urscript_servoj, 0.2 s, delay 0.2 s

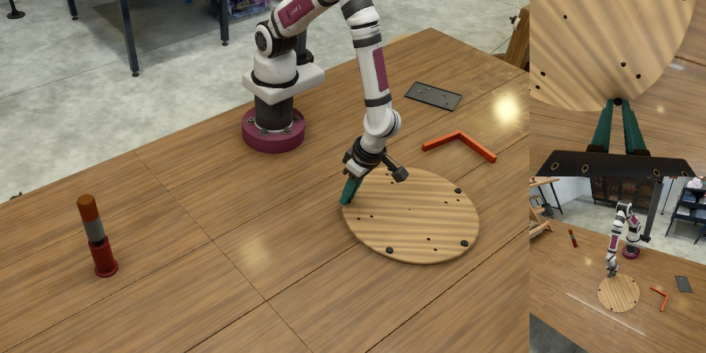R joints 3 40 113 -15 45 158, 317 -28 26, -21 -3 -98, 18 -98 0, 16. Camera 895 -709 867, -59 45 -67, 60 80 1
servoj([0.0570, 0.6981, 1.9801, -0.2698, 0.7800, 2.7655])
rq_move(206)

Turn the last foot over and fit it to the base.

servoj([0.0542, 0.6928, 1.9907, -0.2735, 0.7659, 2.7801])
rq_move(158)
